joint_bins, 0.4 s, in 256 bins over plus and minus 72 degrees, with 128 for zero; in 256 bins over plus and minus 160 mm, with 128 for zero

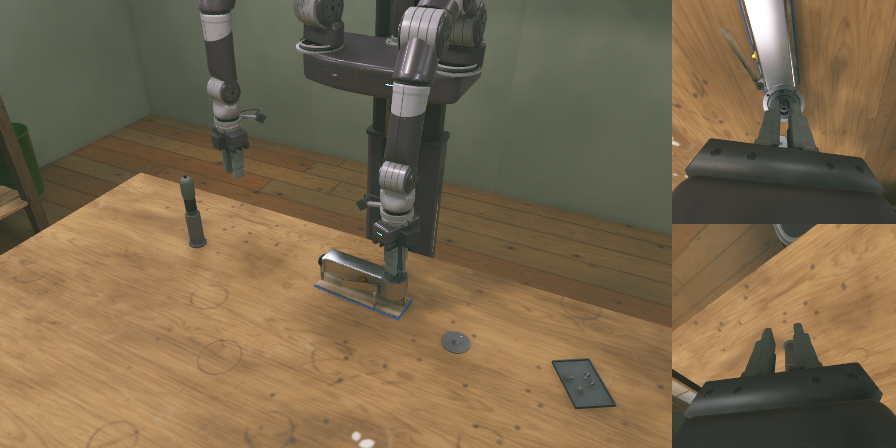R joints 19 41 37 101 -3 1 2, 353 -291 173, 0 0 -100, 33 95 0, 28. L joints 4 54 42 68 -7 16 70, 455 222 111, 1 3 -100, -92 38 1, 16. Torso joints 882. Base. Camera 1330 563 861, -72 -40 -56, -48 88 -1

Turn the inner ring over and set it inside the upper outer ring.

128 128 128 128 128 128 128 76 118 116 158 107 71 132 192 1 128 128 128 128
